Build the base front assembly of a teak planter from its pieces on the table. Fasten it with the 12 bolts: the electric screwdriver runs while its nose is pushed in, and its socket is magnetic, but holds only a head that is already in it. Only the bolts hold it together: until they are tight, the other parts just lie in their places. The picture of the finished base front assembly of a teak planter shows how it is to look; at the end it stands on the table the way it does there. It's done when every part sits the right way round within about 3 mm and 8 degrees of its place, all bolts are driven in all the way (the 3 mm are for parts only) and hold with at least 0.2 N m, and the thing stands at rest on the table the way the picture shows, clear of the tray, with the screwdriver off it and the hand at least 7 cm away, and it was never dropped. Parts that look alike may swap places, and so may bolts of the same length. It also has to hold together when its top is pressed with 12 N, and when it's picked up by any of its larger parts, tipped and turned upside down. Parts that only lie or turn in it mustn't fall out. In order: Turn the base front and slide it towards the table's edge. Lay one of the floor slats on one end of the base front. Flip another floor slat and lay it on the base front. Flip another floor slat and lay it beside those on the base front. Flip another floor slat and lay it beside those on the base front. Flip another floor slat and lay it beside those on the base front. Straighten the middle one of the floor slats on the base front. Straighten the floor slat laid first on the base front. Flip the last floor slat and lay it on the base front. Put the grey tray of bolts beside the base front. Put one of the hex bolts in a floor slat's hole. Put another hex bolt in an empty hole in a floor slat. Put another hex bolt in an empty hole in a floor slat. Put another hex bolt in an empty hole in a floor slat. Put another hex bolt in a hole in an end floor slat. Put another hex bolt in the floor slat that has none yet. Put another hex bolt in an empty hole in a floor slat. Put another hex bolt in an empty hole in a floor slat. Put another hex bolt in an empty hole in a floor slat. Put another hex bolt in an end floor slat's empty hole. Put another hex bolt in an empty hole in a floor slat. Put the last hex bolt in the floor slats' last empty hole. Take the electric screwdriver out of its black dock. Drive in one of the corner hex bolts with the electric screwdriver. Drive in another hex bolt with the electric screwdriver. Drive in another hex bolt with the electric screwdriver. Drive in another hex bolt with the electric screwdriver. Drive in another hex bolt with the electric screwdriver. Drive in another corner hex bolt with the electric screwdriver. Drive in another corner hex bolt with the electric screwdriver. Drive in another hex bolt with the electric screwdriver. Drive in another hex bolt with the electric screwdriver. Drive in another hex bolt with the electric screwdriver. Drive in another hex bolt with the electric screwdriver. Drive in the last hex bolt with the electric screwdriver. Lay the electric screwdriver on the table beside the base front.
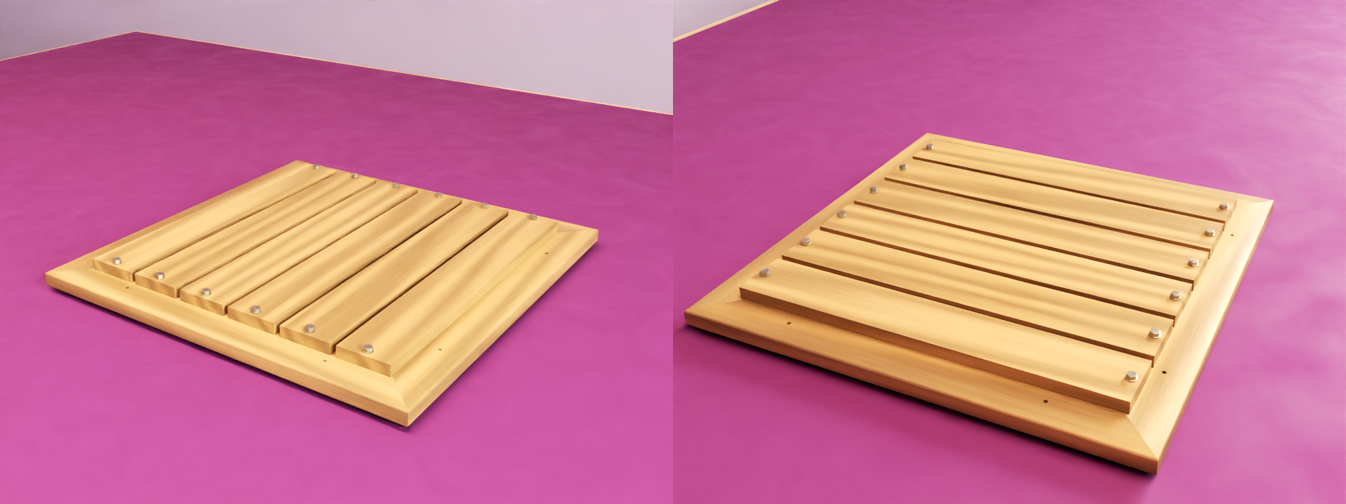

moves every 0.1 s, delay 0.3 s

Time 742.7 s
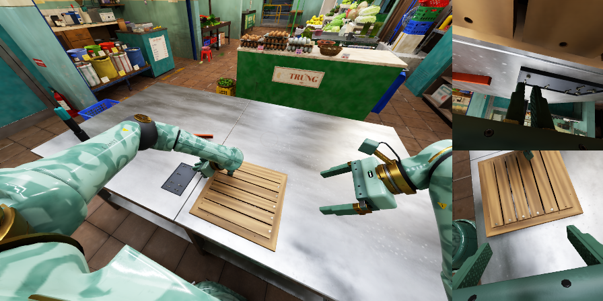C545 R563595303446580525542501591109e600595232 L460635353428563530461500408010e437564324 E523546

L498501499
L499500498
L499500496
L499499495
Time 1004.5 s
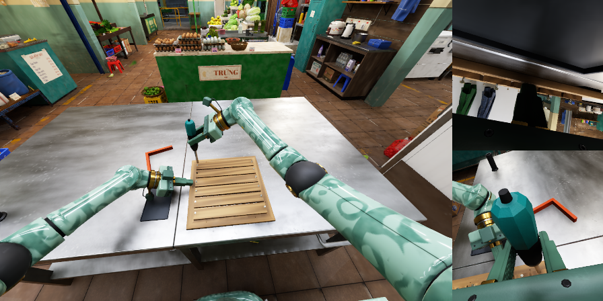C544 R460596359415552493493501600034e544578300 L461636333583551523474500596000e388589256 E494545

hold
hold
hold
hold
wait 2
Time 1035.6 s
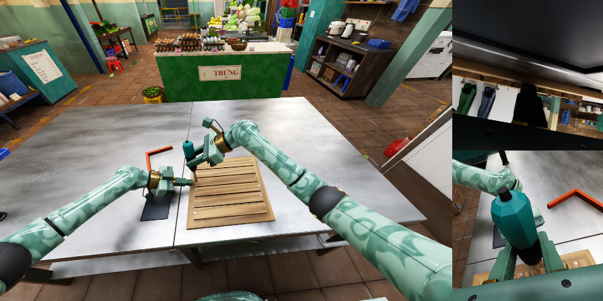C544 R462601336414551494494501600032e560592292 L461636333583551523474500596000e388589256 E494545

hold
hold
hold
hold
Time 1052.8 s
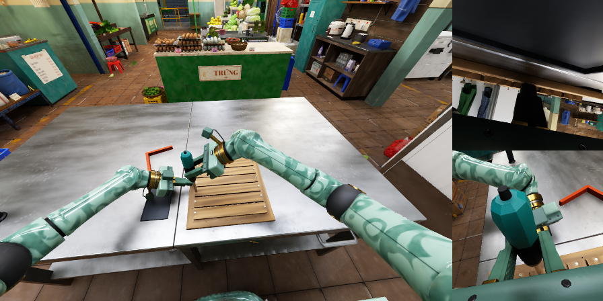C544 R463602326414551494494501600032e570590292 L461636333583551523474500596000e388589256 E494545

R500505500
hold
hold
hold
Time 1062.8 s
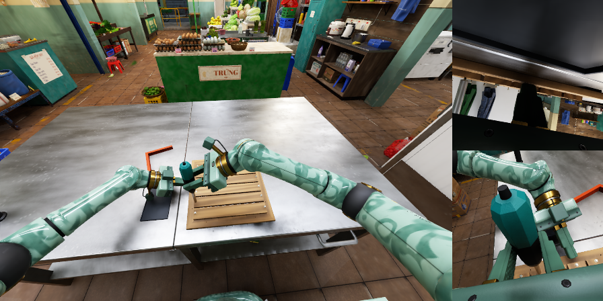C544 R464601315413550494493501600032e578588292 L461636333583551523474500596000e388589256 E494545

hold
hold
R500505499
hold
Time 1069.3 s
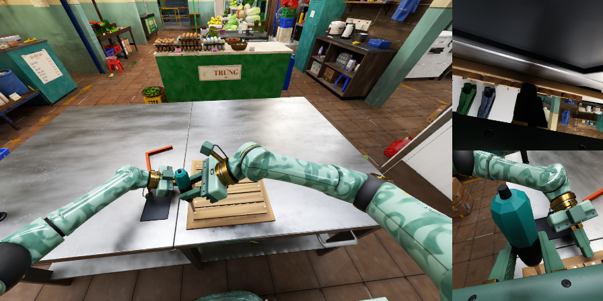C544 R465596304414550494494502600032e582582294 L461636333583551523474500596000e388589256 E494545

hold
hold
hold
hold
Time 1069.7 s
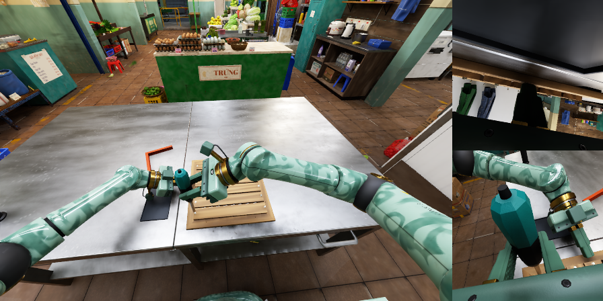C544 R465596304414550494494502600032e582582294 L461636333583551523474500596000e388589256 E494545

hold
hold
hold
R501502499
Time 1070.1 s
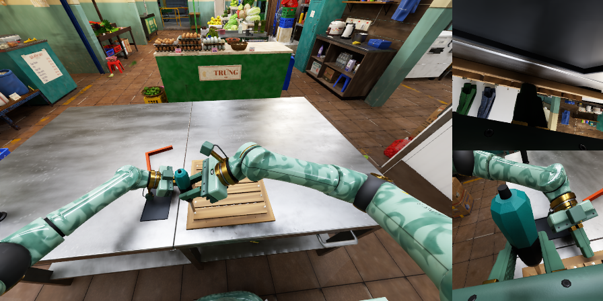C544 R465596304414550494494502600032e582582294 L461636333583551523474500596000e388589256 E494545

R501504499
R501505499
R501505499
R500505499
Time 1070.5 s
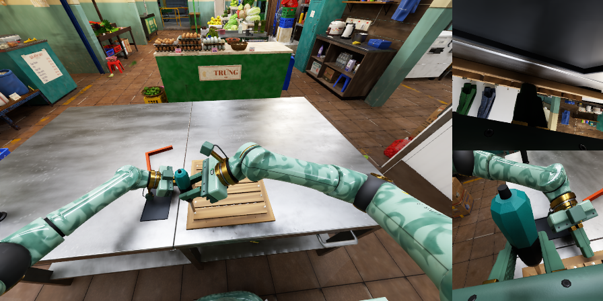C544 R465597304414550494494502600032e582582294 L461636333583551523474500596000e388589256 E494545

R500505499
R500505500
R501506500
hold
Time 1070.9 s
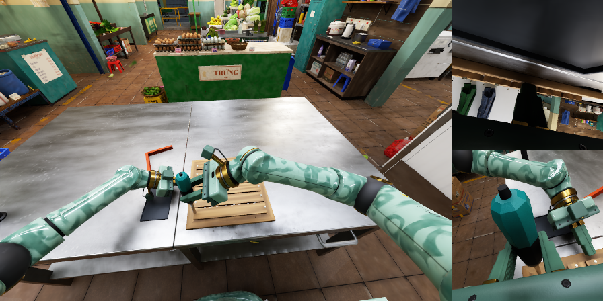C544 R465599304414550494494501600032e583584293 L461636333583551523474500596000e388589256 E494545

hold
hold
R500505499
R500505499
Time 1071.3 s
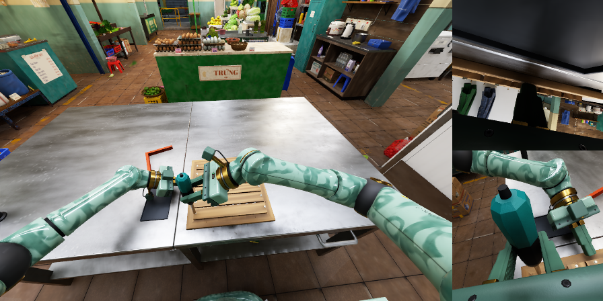C544 R465599304413549494494501600032e583584292 L461636333583551523474500596000e388589256 E494545

hold
R501503500
R501504500
hold
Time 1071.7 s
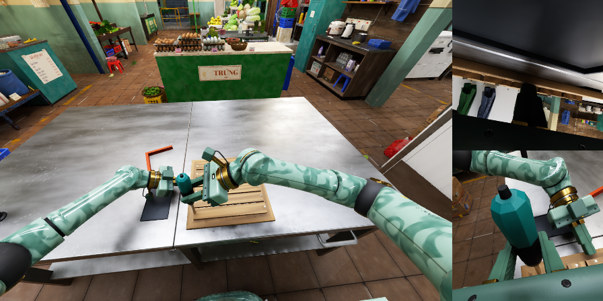C544 R465600304413550494494501600032e583584292 L461636333583551523474500596000e388589256 E494545

R501505500
hold
hold
hold
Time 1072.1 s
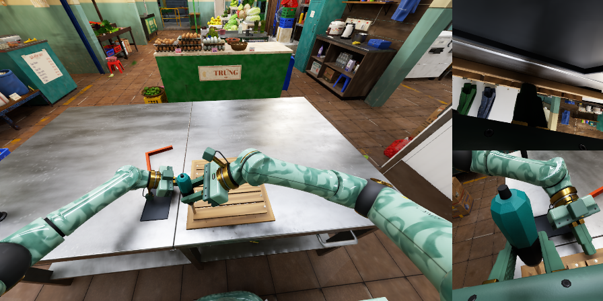C544 R466600304413549494494501600032e583584292 L461636333583551523474500596000e388589256 E494545

R501505500
hold
R500505500
R500505500
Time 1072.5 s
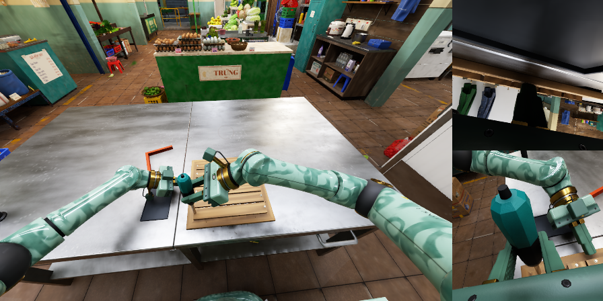C544 R466600304413549494494501600032e583585292 L461636333583551523474500596000e388589256 E494545

hold
R501505500
hold
R501506500
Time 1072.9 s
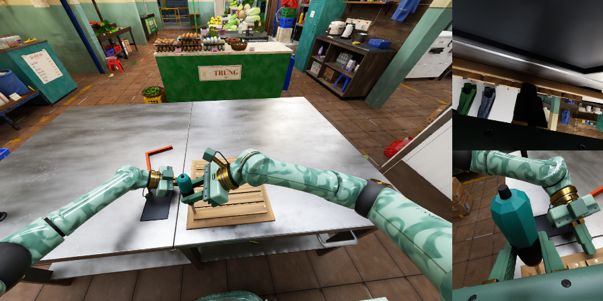C544 R466601304413549494494501600032e583585292 L461636333583551523474500596000e388589256 E494545

hold
hold
R500505500
hold
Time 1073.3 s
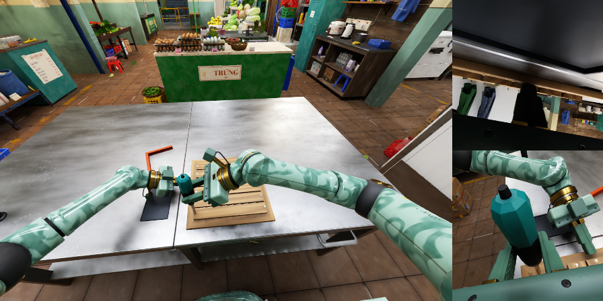C544 R466601304413549494494501600032e583585292 L461636333583551523474500596000e388589256 E494545

hold
R501505500
hold
R501506500
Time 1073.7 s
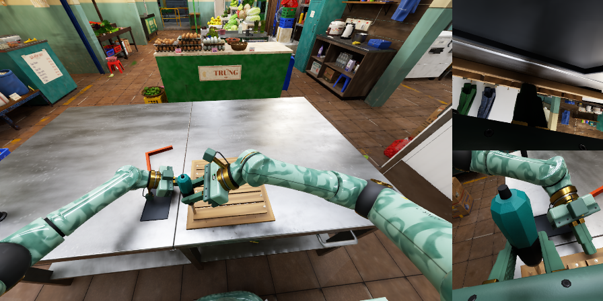C544 R466601304413549494494501600032e583585292 L461636333583551523474500596000e388589256 E494545

hold
hold
R500505500
hold
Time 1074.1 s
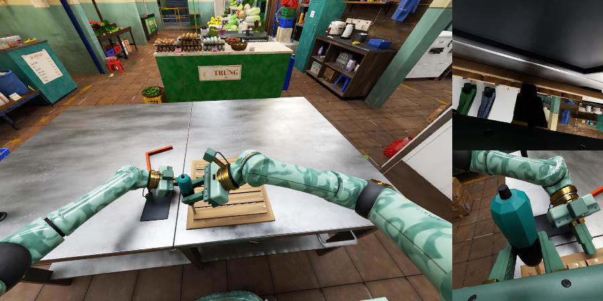C544 R466601304413549494494501600032e583585292 L461636333583551523474500596000e388589256 E494545

hold
R501506499
hold
R501505500
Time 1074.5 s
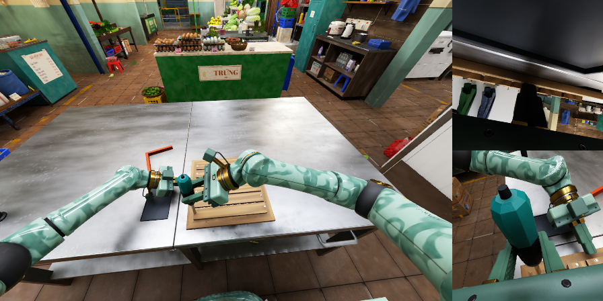C544 R466601304413549494494501600032e583585292 L461636333583551523474500596000e388589256 E494545

R500505500
hold
hold
R501506500
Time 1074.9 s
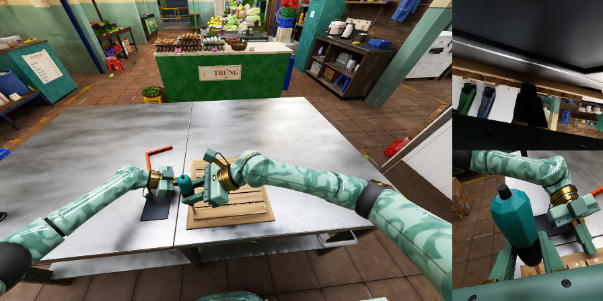C544 R466601304413549494494501600032e583585292 L461636333583551523474500596000e388589256 E494545

hold
hold
R500505500
hold
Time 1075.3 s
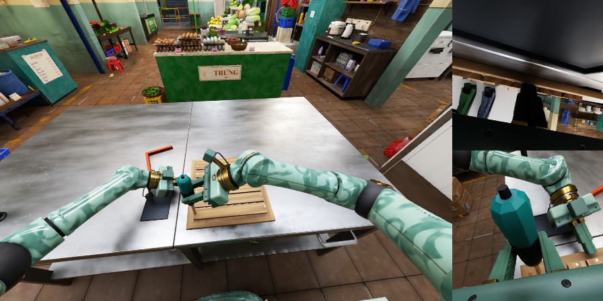C544 R466601304413549494494501600032e583585292 L461636333583551523474500596000e388589256 E494545

hold
hold
R501506500
hold
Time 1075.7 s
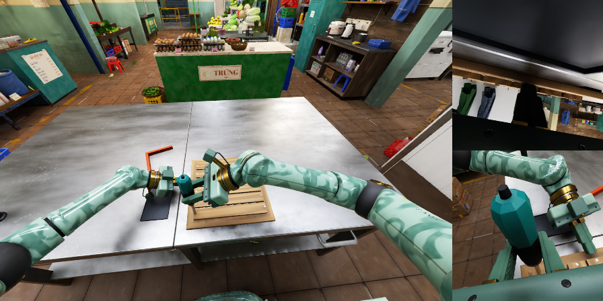C544 R466601304413549494494501600032e583585292 L461636333583551523474500596000e388589256 E494545

hold
R500505500
hold
hold
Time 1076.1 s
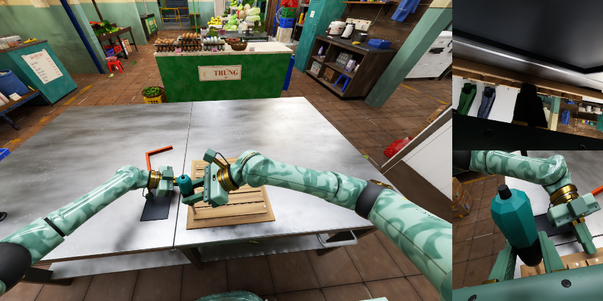C544 R466602304413549494494501600032e583585292 L461636333583551523474500596000e388589256 E494545

R501505499
hold
R501506500
hold
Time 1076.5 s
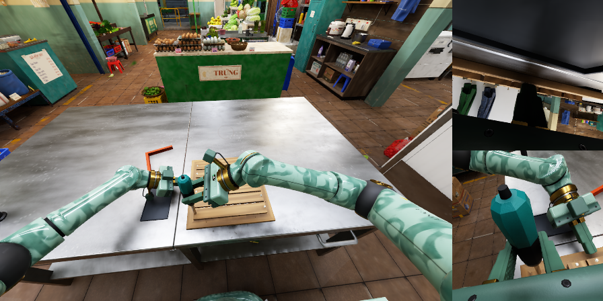C544 R466602304413549494494501600032e583585292 L461636333583551523474500596000e388589256 E494545

R500505500
hold
hold
R501505500
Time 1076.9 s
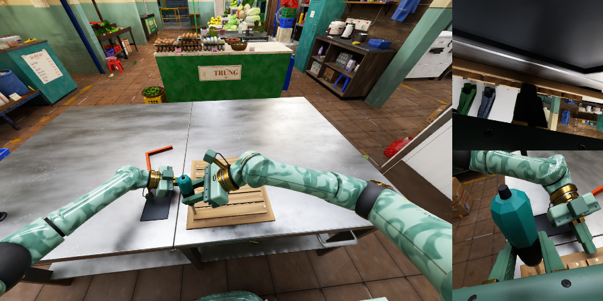C544 R466602304413549494494501600032e583585292 L461636333583551523474500596000e388589256 E494545

hold
R501506500
hold
hold
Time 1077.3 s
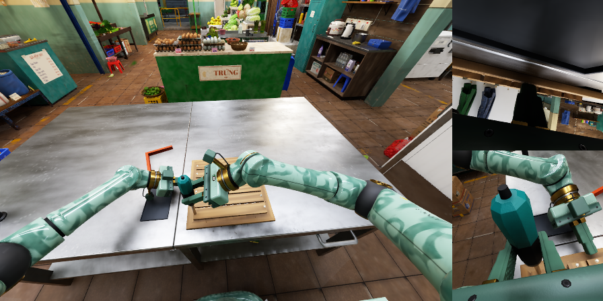C544 R466602304413549494494501600032e583585292 L461636333583551523474500596000e388589256 E494545

hold
hold
hold
Re503480512
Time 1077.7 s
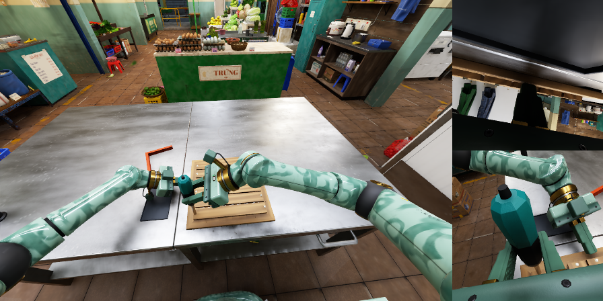C544 R466602304413549494494501600032e583585291 L461636333583551523474500596000e388589256 E494545

hold
hold
hold
hold
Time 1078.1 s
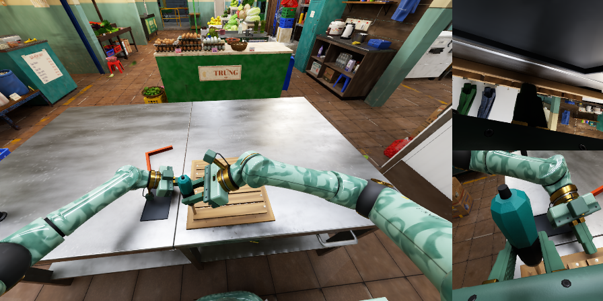C544 R466602304413548494494501600032e584580294 L461636333583551523474500596000e388589256 E494545

hold
hold
hold
hold
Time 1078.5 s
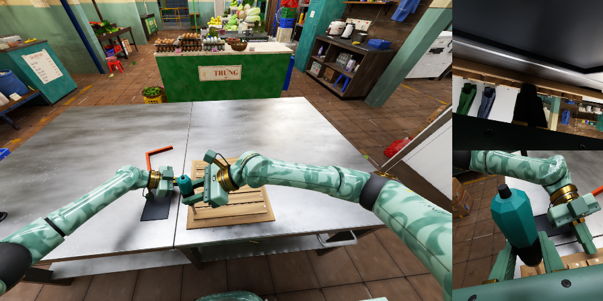C544 R466602304413549494494501600032e584580294 L461636333583551523474500596000e388589256 E494545

hold
hold
hold
hold
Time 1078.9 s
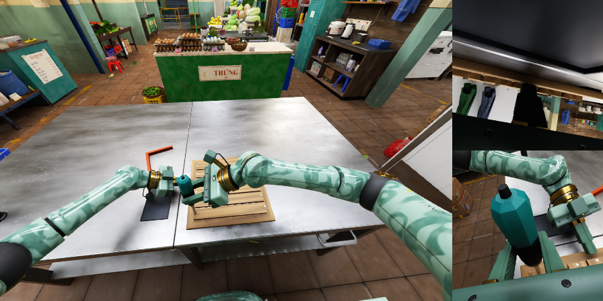C544 R466602304413549494494501600032e584580294 L461636333583551523474500596000e388589256 E494545

hold
hold
hold
hold
hold
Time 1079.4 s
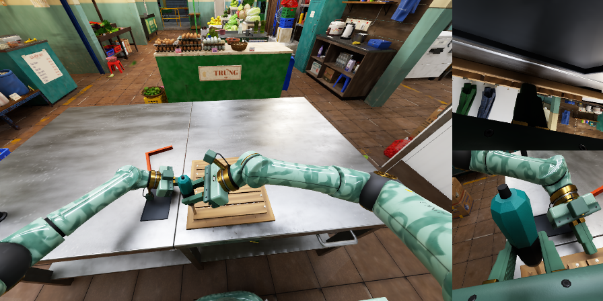C544 R466602304413549494494501600032e584580294 L461636333583551523474500596000e388589256 E494545

hold
hold
hold
hold
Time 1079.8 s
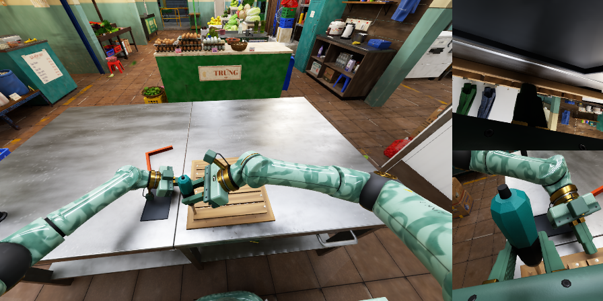C544 R466602304413549494494501600032e584580294 L461636333583551523474500596000e388589256 E494545

hold
hold
hold
hold
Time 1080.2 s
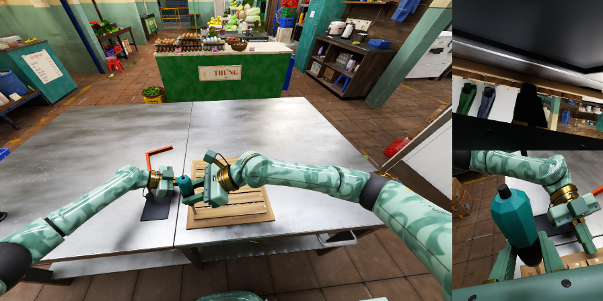C544 R466602304413549494494501600032e584580294 L461636333583551523474500596000e388589256 E494545

hold
hold
hold
hold
